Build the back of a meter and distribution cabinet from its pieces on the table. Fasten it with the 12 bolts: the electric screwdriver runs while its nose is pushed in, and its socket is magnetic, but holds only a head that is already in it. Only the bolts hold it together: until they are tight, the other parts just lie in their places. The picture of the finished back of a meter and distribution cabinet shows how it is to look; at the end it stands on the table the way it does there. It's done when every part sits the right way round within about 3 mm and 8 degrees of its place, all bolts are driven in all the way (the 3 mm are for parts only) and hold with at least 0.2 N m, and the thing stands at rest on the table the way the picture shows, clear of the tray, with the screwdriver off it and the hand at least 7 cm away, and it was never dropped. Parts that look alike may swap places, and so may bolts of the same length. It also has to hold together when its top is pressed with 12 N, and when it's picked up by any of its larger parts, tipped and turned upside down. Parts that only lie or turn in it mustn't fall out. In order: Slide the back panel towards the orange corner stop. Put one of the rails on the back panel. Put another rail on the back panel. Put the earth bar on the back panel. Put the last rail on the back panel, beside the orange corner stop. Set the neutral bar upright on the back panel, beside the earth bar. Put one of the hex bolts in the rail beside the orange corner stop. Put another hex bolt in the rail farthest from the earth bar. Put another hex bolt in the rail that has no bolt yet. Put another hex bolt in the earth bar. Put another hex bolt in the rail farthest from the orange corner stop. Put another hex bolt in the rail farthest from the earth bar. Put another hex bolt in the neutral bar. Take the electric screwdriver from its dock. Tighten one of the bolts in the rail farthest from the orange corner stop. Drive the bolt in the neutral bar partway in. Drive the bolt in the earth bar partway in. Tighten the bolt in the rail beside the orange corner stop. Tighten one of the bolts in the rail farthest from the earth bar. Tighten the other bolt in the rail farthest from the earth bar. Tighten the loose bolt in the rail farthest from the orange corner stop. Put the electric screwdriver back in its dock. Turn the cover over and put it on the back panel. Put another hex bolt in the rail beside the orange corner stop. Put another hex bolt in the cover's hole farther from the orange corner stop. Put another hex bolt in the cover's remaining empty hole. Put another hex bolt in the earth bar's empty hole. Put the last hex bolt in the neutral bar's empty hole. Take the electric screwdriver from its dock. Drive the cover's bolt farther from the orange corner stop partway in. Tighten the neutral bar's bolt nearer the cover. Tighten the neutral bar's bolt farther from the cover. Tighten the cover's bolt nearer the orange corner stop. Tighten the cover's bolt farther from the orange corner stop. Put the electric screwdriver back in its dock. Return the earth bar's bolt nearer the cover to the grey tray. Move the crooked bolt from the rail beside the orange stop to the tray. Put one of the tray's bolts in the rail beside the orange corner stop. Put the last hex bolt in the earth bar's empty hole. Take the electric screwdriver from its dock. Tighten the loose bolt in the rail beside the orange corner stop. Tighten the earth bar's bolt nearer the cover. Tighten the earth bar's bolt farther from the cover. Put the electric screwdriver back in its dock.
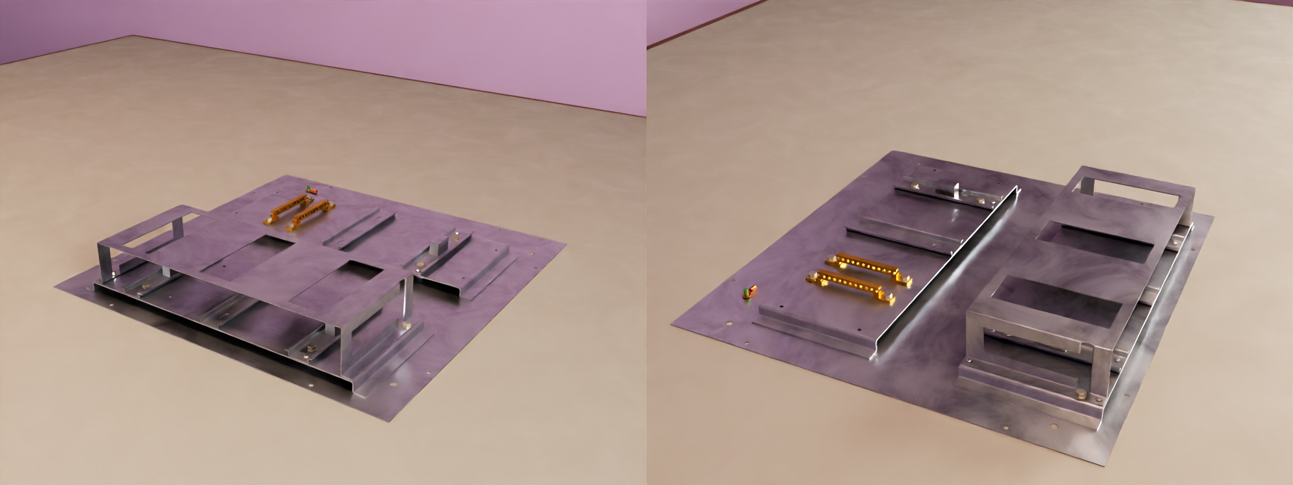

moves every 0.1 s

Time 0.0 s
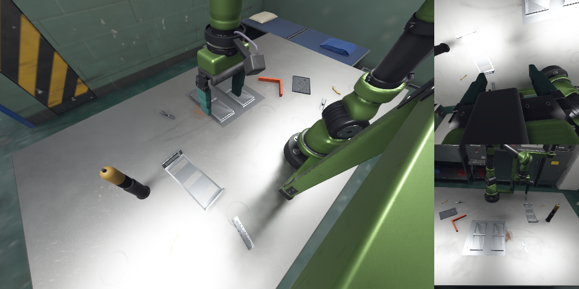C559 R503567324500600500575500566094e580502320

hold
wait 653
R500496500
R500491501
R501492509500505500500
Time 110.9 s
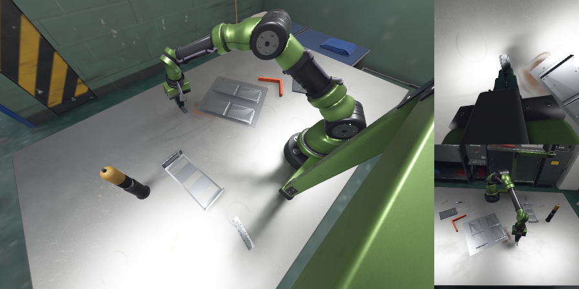C559 R459621380491598516586500551007e530535342

R547494513499533499500
R547498513500533499500
R545502513500533500500
R542505513500531500500
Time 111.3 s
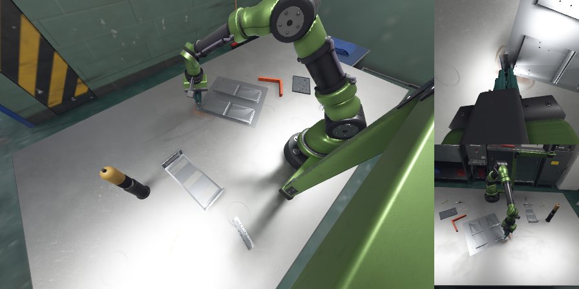C559 R479620386499598517600501503007e537525340

R539507512500529499500
R532507510500524499500
R524507507500518499500
R514508504500511500500
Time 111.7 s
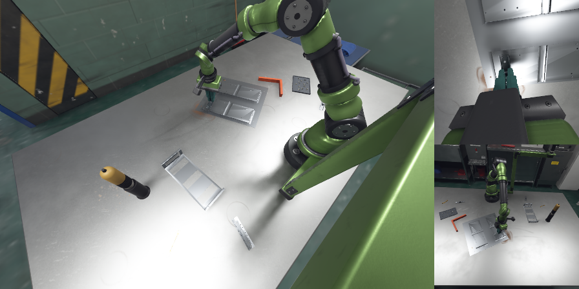C559 R494623391506598516594500466007e539523339

R506509502500504500500
R502507501
R500503500500500500500
R500500500
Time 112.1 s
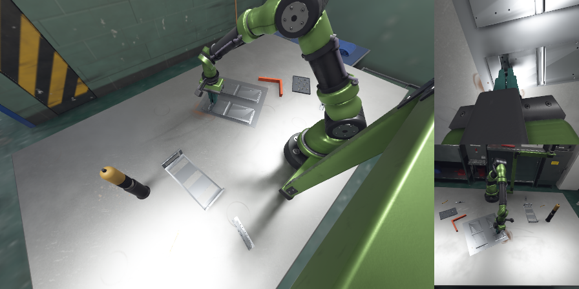C559 R495626391507598516593500462007e539524340

hold
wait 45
R500503500
R501506500
R501507500
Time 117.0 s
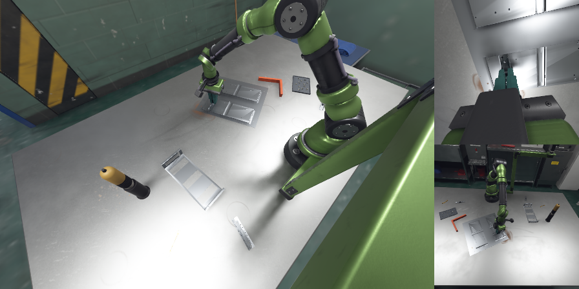C559 R496627391507598516593500463007e538524340

R501505500
R500503500
hold
hold
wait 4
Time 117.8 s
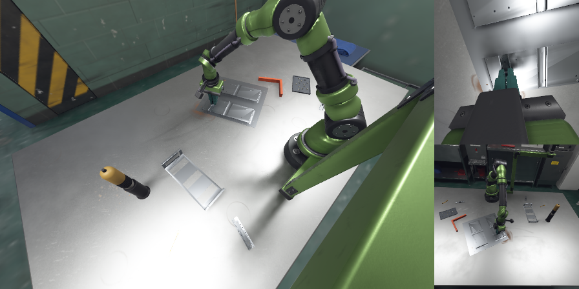C559 R496628391507598516593500463007e538524340

hold
R501501501
R501499501
hold
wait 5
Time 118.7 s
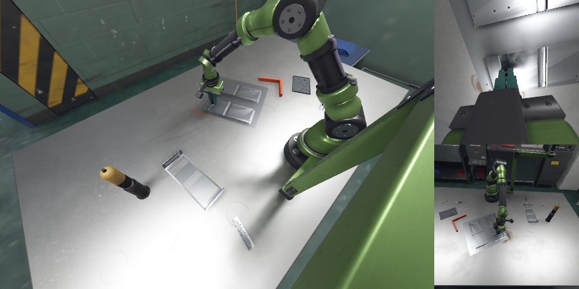C559 R496628391506599516593500463007e538524340

R501499501501500499514
R501499500501500499509
hold
R500500501500500500500
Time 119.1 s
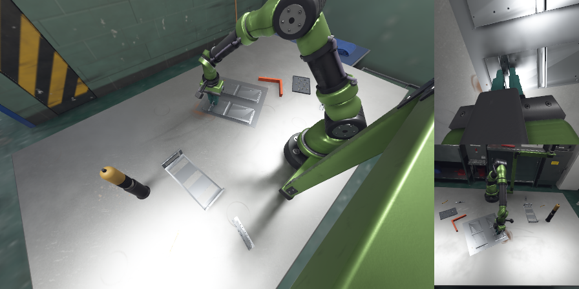C559 R496628391507598517593500463016e538524340

hold
R500500500
hold
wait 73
R500498500
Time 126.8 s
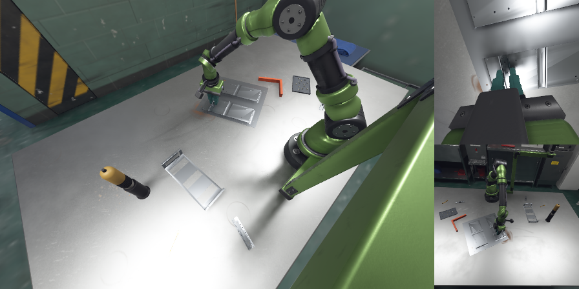C559 R496628391507598516593500463016e538524340

R500492499
R500487494500497500514
R501485483499492500500
R501486471499486500500
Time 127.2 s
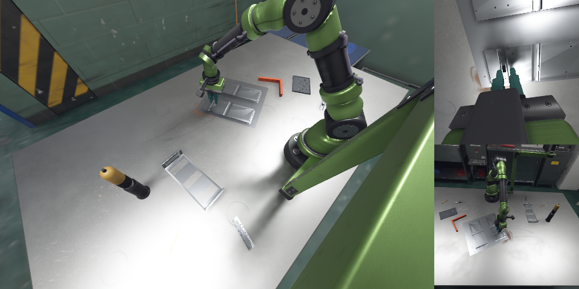C559 R496622386505599516596500471016e541521338

R500487460499480500500
R500489452498477500500
R501491449498475500500
R502493448498474500500
